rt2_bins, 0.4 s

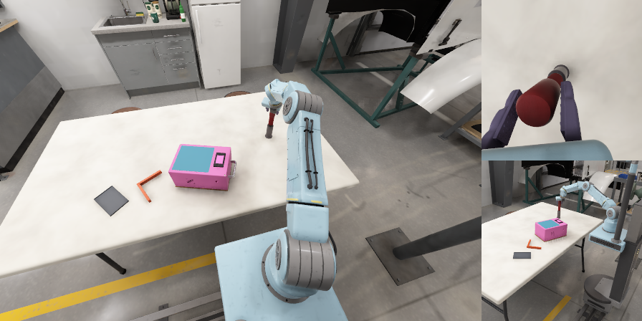R 781 -242 953, 32 -31 -90, -70 -71 -1, 48. Base. Camera 13 166 1567, 61 -16 -78, -25 -97 0

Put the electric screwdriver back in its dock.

0 122 134 155 128 128 128 84 128 128 128
